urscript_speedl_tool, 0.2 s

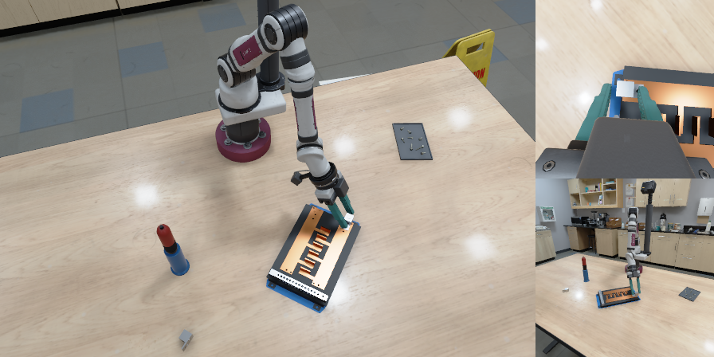R 189 934 547, 44 87 -23, -46 0 -89, 36. Camera 972, -2 81 59, 100 2 0

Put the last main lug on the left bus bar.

speedl(in_tool([0.000, 0.000, 0.000, 0.00, 0.00, 0.00]), a=5)
rq_move(139)
